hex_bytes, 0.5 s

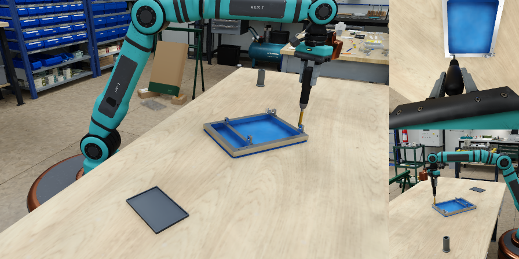R 389 301 993, -1 100 -1, -59 0 81, 35. Base. Camera 518, 0 44 90, 100 0 0

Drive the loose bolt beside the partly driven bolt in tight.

8226DA71F800800800FFD800800800
